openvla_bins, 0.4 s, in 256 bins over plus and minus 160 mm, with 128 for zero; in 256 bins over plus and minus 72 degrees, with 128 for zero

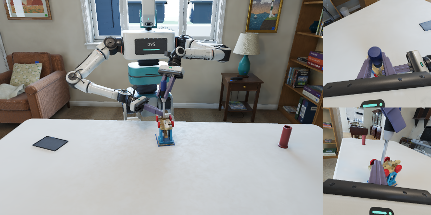R 1 32 1196, 87 36 -32, -45 36 -82, 0. L 3 -61 1114, -34 90 -29, -88 -19 45, 30. Base. Camera 642, 0 -91 -40

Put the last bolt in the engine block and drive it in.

128 128 128 128 128 128 1 128 128 128 128 128 128 1 128 128 128
